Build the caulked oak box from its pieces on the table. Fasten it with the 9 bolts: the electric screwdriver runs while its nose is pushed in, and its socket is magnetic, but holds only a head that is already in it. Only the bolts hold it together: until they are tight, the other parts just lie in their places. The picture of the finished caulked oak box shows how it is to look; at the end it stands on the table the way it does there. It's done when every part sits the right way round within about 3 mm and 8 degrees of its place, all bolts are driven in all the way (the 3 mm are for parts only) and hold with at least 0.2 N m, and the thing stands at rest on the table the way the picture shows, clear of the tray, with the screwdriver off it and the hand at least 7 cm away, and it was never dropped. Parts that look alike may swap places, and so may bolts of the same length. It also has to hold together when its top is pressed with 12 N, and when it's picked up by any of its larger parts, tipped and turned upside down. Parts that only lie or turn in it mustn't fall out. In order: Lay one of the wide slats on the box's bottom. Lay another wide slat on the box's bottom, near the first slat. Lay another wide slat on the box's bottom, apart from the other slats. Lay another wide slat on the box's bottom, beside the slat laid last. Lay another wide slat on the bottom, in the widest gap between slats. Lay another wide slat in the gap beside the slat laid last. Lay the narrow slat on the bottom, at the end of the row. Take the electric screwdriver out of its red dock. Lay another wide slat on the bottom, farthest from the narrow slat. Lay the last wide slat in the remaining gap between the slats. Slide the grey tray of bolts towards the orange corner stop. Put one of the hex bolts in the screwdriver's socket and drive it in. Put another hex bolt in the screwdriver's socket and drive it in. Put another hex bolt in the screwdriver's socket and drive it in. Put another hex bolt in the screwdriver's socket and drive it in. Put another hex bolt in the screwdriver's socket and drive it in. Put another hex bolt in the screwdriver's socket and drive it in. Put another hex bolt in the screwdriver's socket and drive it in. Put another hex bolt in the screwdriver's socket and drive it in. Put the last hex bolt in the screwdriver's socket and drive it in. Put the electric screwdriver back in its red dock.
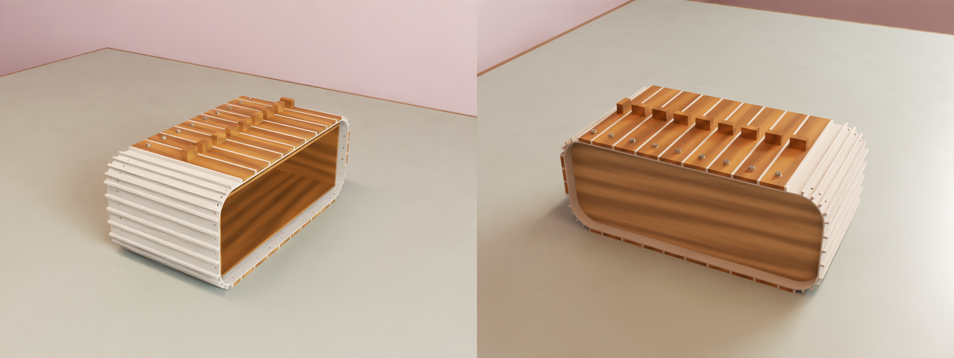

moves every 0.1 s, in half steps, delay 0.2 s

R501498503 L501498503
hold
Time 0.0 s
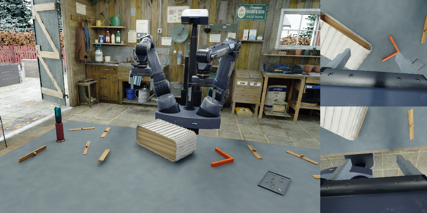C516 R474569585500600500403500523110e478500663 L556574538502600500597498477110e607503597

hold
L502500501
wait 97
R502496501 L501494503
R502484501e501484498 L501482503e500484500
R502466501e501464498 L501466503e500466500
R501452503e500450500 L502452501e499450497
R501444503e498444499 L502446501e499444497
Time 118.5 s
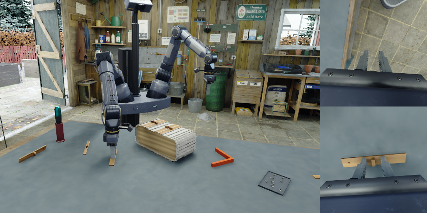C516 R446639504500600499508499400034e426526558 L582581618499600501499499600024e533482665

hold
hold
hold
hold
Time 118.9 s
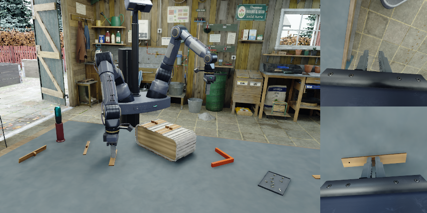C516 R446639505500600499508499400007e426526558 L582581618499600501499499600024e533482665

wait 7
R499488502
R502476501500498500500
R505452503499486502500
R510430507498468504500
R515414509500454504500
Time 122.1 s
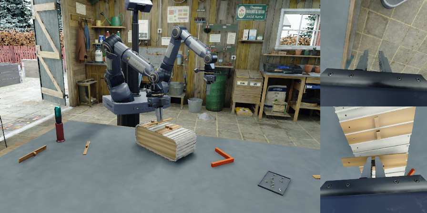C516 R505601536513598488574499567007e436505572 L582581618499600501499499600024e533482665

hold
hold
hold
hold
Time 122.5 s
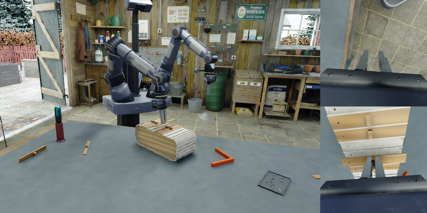C516 R508603537513598488570499571007e438507571 L582581618499600501499499600024e533482665

R499500502
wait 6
R497504501
R496514503499498502500
R496518503
R499518502
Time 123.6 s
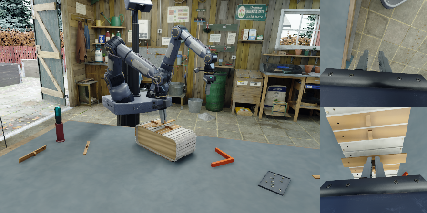C516 R508604537513598488570499571007e438507571 L582581618499600501499499600024e533482665

R497514501
R497508501
R497504501
R496500503
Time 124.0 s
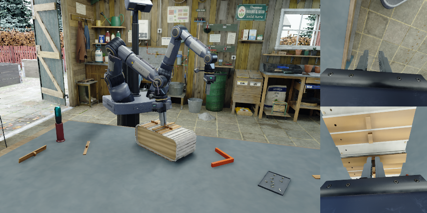C516 R508608538512599488570500572007e440508570 L582581618499600501499499600024e533482665

R496500505
R496498505
R496498505501500503500
R496498503506500507500
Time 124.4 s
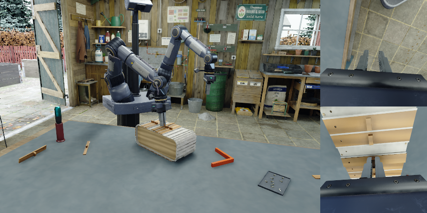C516 R507609538513598488570500571007e439508570 L582581618499600501499499600024e533482665

R498500504511500510500
R499500502514500513500
R497502501512500512500
R497502501510500511500
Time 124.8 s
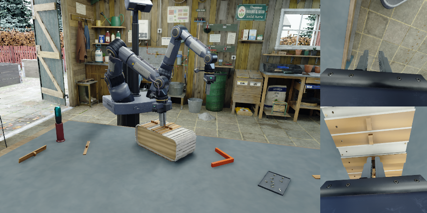C516 R507608538507600493570500571007e441510569 L582581618499600501499499600024e533482665

R499502502507500508500
R499504502
R500504500
hold
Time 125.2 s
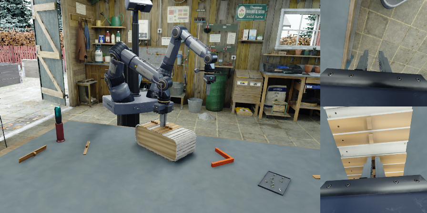C516 R507609538500600501570500571007e444514567 L582581618499600501499499600024e533482665

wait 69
R499500502500500500517
hold
hold
hold
hold
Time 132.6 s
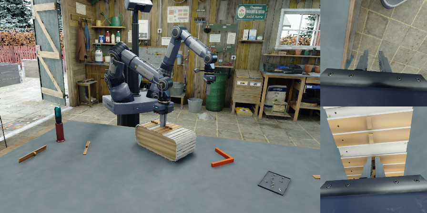C516 R507609538500600501570500571007e445515567 L582581618499600501499499600024e533482665

hold
hold
R499492502
R499482502
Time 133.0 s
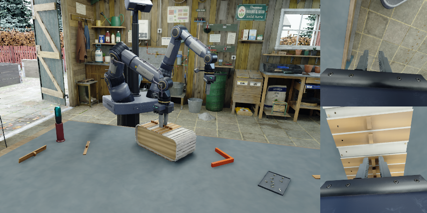C516 R507609538500600501570500571024e445515567 L582581618499600501499499600024e533482665

R499470502
R494460499498502499500
R469456495500508500500
R441460490500516500500
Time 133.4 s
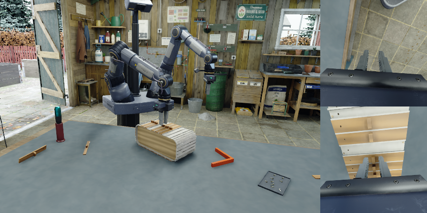C516 R507605538500600500570500571024e444513568 L582581618499600501499499600024e533482665

R416478485500526500500
R400492482500534500510
R397504481500540500500
R397508479500542500500
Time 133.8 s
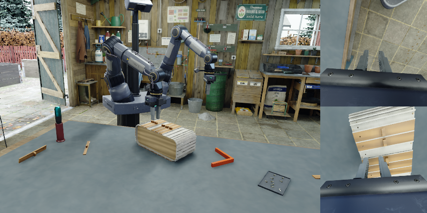C516 R494599535500600500580500560024e435507570 L582581618499600501499499600024e533482665

R399510480500544500500
R398510481500548500500
R402512483500548500500
R403514486500550500500
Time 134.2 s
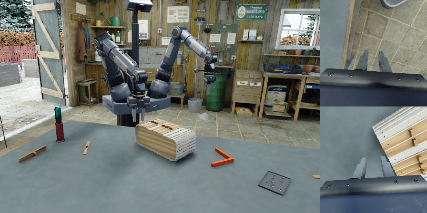C516 R472601530501600500595500532034e423502573 L582581618499600501499499600024e533482665

R402514483500552500500
R409514482500552500500
R407516481500552500500
R406516483500552500500
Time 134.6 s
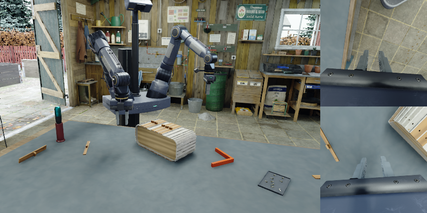C516 R451604526501600500600499494034e414500577 L582581618499600501499499600024e533482665

R406516483499554502500
R407516481499556502500
R409516482500554500500
R406518483500554500500
